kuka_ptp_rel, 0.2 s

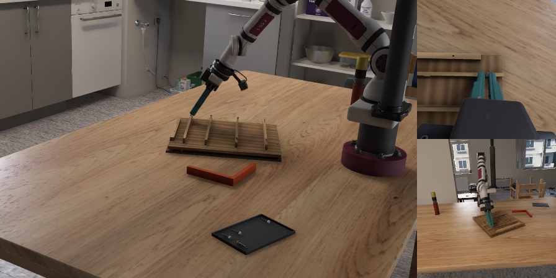R joints 2 48 93 41 18 -69, 553 31 55, 46 18 -87, 37 -93 0, 6. Camera -309 1556 567, 44 -84 -32, -87 -49 6

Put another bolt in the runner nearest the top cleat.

PTP_REL {A1 0.00, A2 0.49, A3 -0.14, A4 0.96, A5 -0.28, A6 -0.86}
GRIP(3.2)
